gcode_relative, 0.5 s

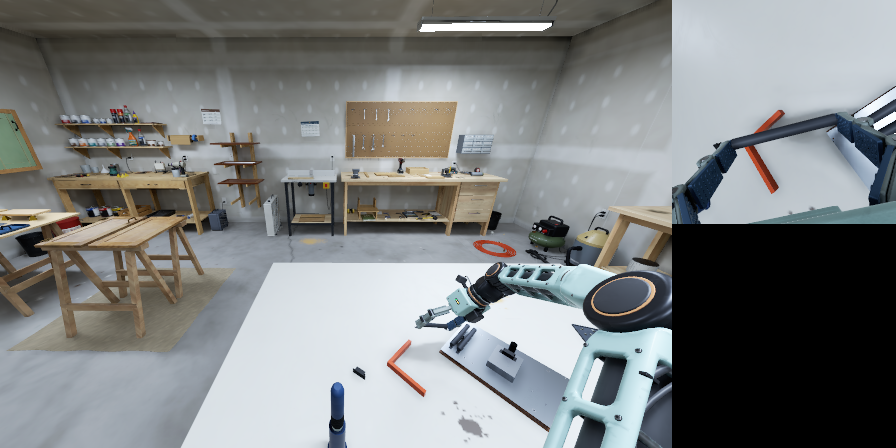R 587 -196 116, 24 44 -87, 28 -89 -37, 134. Base. Camera 13 135 720, 93 0 -37, 0 -100 0

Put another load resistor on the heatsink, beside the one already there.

G91 G1 X2.2 Y-101.5 Z-20.7 A-8.0 B-14.5 C12.2 S126.0
